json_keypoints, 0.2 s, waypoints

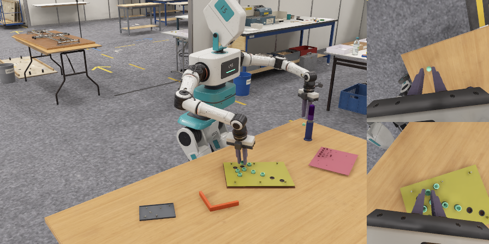R 465 -402 46, -6 31 -95, 98 18 0, 18. L 515 336 62, 0 0 -100, 91 -42 0, 26. Base. Camera 1215 -1841 925, -57 73 -38, 79 61 -2
{"right": {"points": [471.7, -438.8, 159.7, 446.0, -405.3, 45.7, 483.8, -398.5, 45.6]}, "left": {"points": [514.9, 335.5, 182.1, 535.4, 326.0, 62.0, 493.8, 345.1, 62.1]}, "base": [0.0, 0.0, 0.000]}

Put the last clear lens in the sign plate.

{"right": {"points": [471.8, -438.8, 159.7, 454.9, -403.7, 45.7, 474.9, -400.1, 45.7]}, "left": {"points": [514.9, 335.5, 181.1, 531.8, 327.6, 61.0, 497.5, 343.5, 61.1]}}
